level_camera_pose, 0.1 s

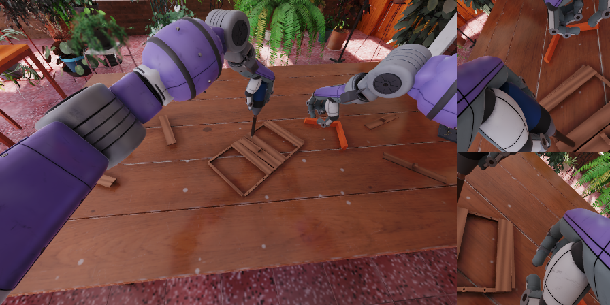R 257 349 413, 0 100 0, -29 0 96, 5, tips 17 33 107, 18 61 108, 7 44 74, -10 40 66. L 84 317 455, -4 100 -1, -82 -4 -57, 27, tips 16 -24 124, 20 -67 124, 4 -64 123, -12 -66 122. Base. Head -5 50. Camera 482, 0 77 64, 100 0 0
R564587353500600500471500596005t500500500i500500500m500500500r500500500 L521579364496600499418496443027t500500500i500500500m500500500r500500500 B500500500 E500500

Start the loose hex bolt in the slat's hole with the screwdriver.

Rr500500499 L521579364496600499418496443012t502474491i500518494m500503499 E499500
